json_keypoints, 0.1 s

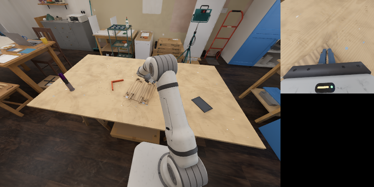R 717 159 72, 46 -48 -75, -71 -70 1, 6. Base. Head 10 48. Camera 1 165 675, 66 12 -74, 18 -98 0
{"arm": {"points": [661.8, 216.1, 161.8, 725.8, 168.2, 71.3, 707.3, 149.8, 71.7]}, "base": [0.0, 0.0, 0.000], "head": [0.182, 0.836]}

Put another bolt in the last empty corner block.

{"arm": {"points": [664.5, 237.4, 146.6, 729.1, 183.3, 60.6, 714.9, 169.3, 61.1]}, "base": [0.2, 0.0, 0.000]}
